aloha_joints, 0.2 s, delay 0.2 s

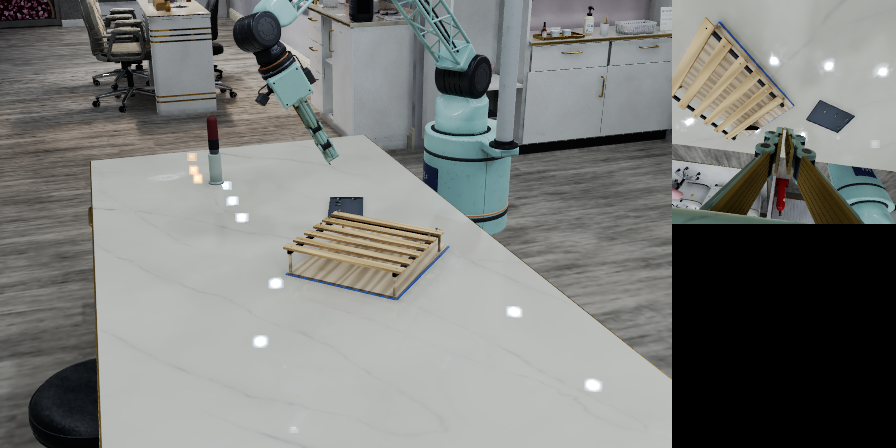R joints -33 43 77 17 84 29, 623 511 223, -48 3 -88, -3 -100 -2, 5. Torso joints 7. Base. Camera 1115 2313 786, -25 -89 -38, -96 28 -1
[-0.583, 0.754, 1.348, 0.299, 1.458, 0.511, 0.03, 0.007, 0.000, 0.000, 0.000]

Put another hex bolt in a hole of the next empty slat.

[-0.676, 0.776, 1.289, 0.147, 1.271, 0.532, 0.00, 0.007, 0.000, 0.000, 0.000]
